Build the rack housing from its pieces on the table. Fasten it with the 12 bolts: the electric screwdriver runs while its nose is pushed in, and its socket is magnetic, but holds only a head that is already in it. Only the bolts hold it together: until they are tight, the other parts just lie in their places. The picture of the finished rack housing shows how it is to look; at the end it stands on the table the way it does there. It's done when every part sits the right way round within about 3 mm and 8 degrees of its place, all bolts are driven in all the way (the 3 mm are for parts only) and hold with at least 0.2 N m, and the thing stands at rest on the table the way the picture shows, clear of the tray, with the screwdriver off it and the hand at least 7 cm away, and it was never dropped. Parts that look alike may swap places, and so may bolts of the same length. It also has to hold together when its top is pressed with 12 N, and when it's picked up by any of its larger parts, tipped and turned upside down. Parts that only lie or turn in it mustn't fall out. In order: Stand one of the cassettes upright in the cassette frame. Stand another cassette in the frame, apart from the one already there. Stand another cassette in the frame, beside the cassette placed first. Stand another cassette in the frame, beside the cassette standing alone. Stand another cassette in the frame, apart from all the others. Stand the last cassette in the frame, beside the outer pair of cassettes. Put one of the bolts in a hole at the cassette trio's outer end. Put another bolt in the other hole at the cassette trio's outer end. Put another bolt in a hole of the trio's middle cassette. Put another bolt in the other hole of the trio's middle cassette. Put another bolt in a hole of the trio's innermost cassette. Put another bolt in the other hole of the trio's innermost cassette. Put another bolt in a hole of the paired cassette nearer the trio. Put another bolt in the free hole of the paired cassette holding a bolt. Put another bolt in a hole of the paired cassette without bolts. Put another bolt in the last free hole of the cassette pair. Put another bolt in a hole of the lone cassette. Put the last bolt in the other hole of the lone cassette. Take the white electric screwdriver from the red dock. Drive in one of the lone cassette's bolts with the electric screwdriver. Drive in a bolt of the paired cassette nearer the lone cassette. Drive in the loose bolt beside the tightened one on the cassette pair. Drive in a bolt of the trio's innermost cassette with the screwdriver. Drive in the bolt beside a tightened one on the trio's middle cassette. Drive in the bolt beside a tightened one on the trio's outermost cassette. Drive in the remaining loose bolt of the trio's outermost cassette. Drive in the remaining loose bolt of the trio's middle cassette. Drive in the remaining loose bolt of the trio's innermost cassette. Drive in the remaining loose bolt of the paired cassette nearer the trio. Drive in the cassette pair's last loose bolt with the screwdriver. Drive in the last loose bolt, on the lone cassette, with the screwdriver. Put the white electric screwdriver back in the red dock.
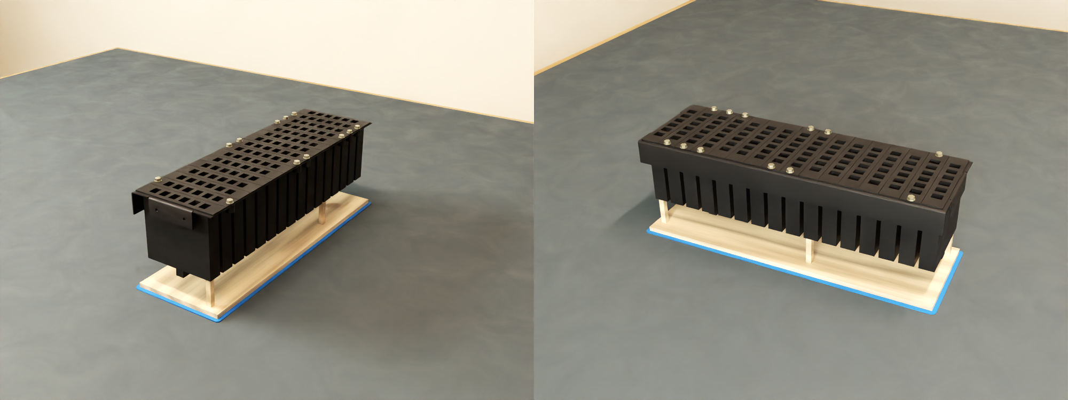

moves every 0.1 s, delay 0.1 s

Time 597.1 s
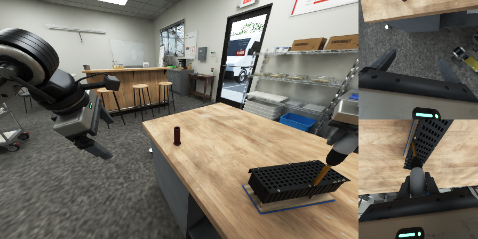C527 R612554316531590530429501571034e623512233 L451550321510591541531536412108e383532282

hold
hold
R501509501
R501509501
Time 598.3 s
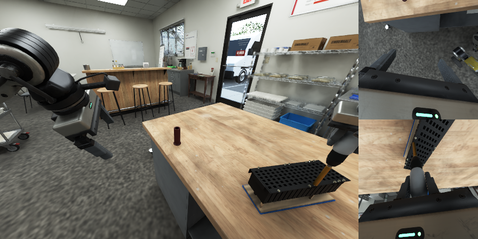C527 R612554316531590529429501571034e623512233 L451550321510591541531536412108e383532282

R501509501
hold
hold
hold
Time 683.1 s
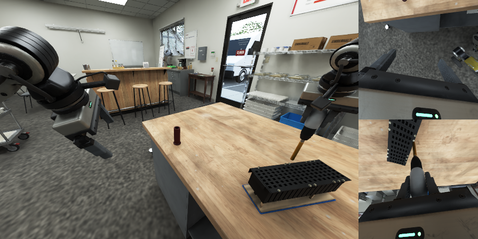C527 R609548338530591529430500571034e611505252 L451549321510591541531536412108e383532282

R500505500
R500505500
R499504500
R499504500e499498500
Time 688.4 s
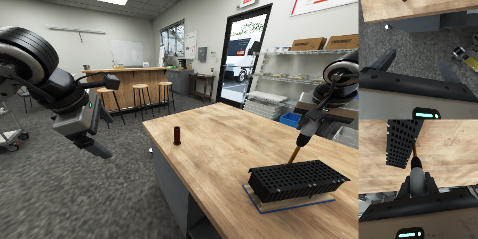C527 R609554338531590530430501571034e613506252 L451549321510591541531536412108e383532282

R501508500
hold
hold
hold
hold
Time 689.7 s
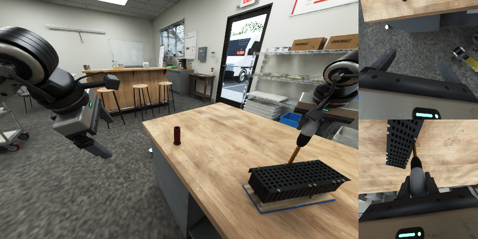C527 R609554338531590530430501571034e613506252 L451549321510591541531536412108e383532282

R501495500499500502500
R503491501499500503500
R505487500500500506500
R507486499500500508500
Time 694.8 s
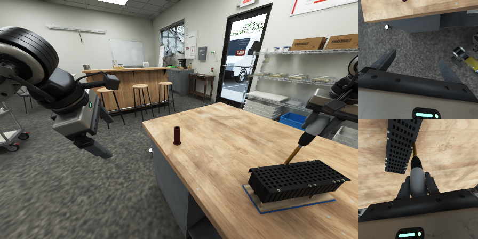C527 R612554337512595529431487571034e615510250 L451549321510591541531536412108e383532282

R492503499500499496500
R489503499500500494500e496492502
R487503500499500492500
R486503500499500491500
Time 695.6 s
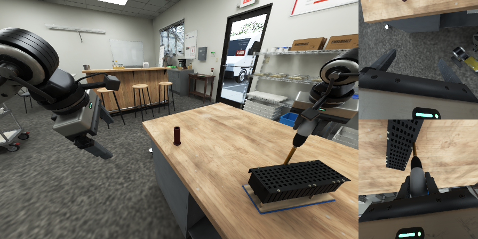C527 R605554337530591530430500571034e612506252 L451550321510591541531536412108e383532282

hold
R501508500
hold
hold
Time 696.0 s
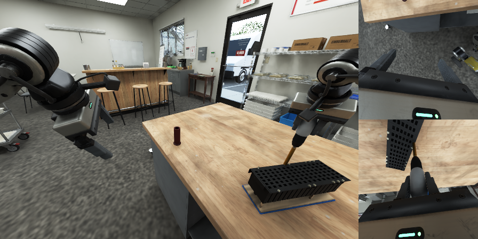C527 R604554337531590530430500571034e612505252 L451550321510591541531536412108e383532282

hold
hold
hold
hold
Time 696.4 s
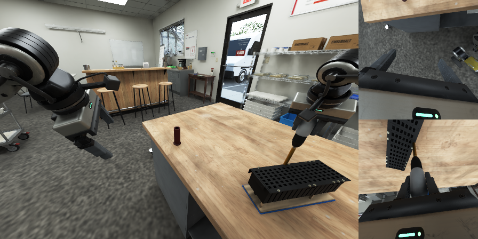C527 R604554337531590530430501571034e612505252 L451550321510591541531536412108e383532282

hold
hold
R501508500
hold
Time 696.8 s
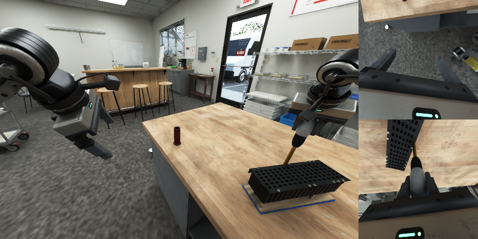C527 R604554337531590530430501571034e612505252 L451550321510591541531536412108e383532282

hold
hold
R500508500
hold
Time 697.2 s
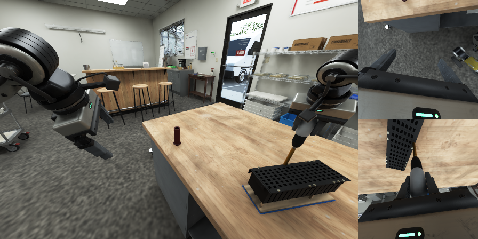C527 R605555337531590530430500571034e612505252 L451550321510591541531536412108e383532282

hold
R501508500
hold
hold
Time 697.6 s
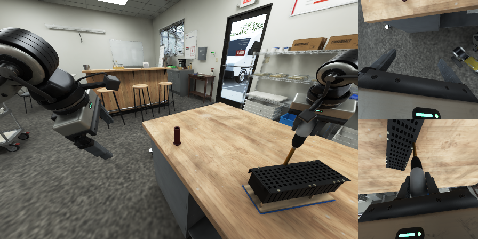C527 R604555337531590530430501571034e612505252 L451550321510591541531536412108e383532282

hold
hold
R500509500
hold
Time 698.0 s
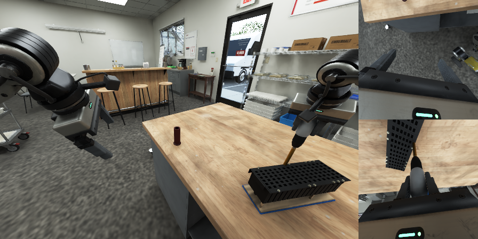C527 R605555337531590530430500571034e612506252 L451550321510591541531536412108e383532282

hold
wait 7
R501508500
R501506500
R501503500
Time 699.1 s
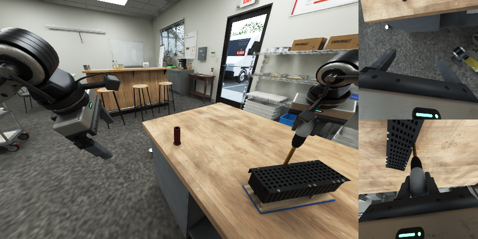C527 R604555337531590530430501571034e612505252 L451550321510591541531536412108e383532282

R501499500
R499494500
R497490499
R491486498
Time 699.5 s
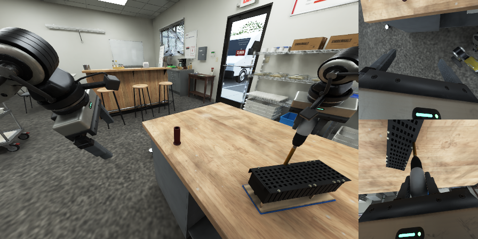C527 R604553337531591529430501571034e611505252 L451550321510591541531536412108e383532282

R486486497
R479492498
R473495497
R467497495
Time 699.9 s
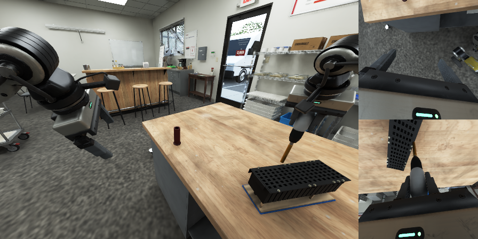C527 R597549336530591529430501571034e610503253 L451549321510591541531536412108e383532282

R465497495
R466499495e488490507
R470500496
R477500497
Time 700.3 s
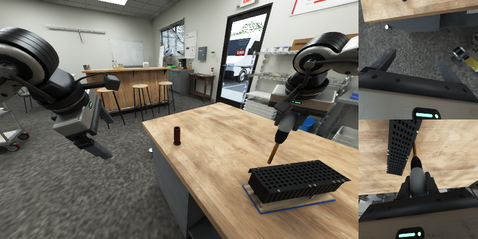C527 R583548334531591529430501571034e605499256 L451550321510591541531536412108e383532282

R483500498
R489500499
R494500499
hold
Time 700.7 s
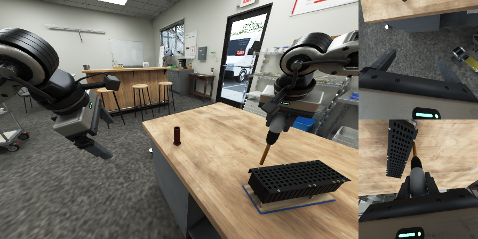C527 R577549333531591529430501571034e602498258 L451550321510591541531536412108e383532282

R499500500
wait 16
R500499500
R503499503498500502500
R506499507495500504500
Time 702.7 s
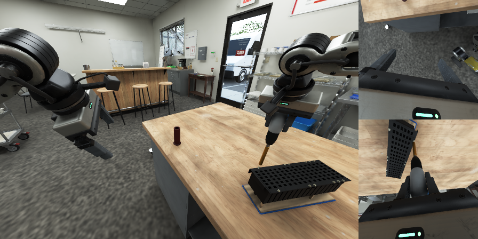C527 R577549333530591529430501571034e602498258 L451550321510591541531536412108e383532282

R507499509494500505500
R506500508495500505500
R504502505497500503500
R501504502
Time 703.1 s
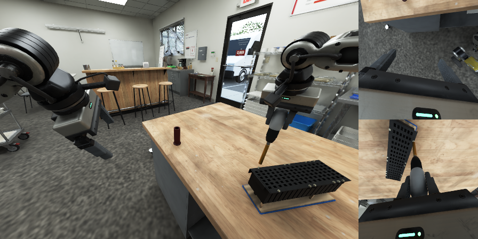C527 R579549336523595521430501571034e601500261 L451550321510591541531536412108e383532282

R499504499
R499504499
R500504499
R500504500
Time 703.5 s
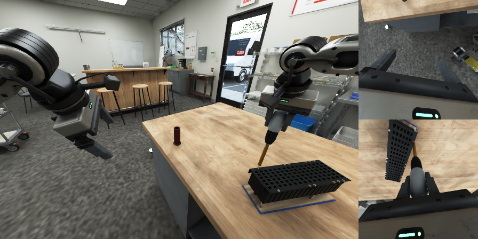C527 R579551337523595521430501571034e602501262 L451550321510591541531536412108e383532282

R500503500
R500503499
R499503499
R499502500
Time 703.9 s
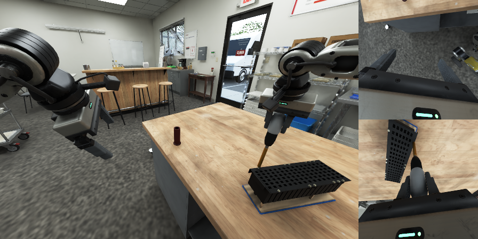C527 R579553336523595521430502571034e602502262 L451550321510591541531536412108e383532282

R499502500
R499503500
hold
R500503500
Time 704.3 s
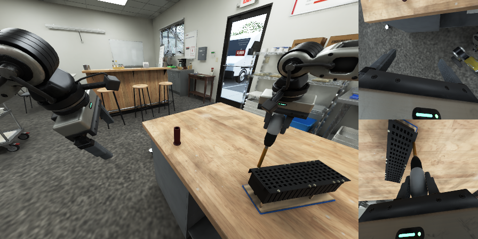C527 R579553337524595521430502571034e602502262 L451550321510591541531536412108e383532282

R500503499
R500504499
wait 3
R500504499
hold
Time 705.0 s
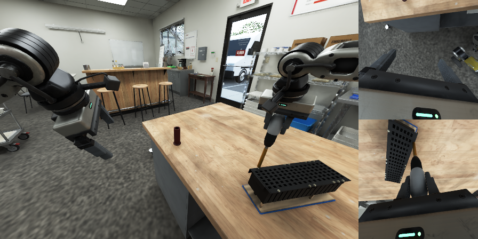C527 R579553336524595521430501571034e602502262 L451550321510591541531536412108e383532282

hold
R499504499500500500500
R498504499501500499500
R497503497502500498500
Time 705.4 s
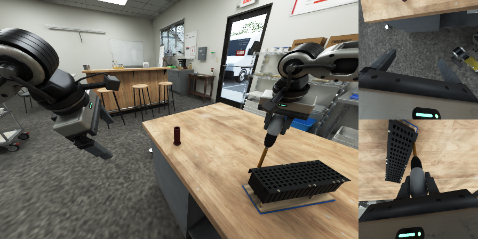C527 R579554336524594522430502571034e602502262 L451550321510591541531536412108e383532282

R496503495503500498500
R495503494504500497500
R495504495504500497500
R496505497503500498500
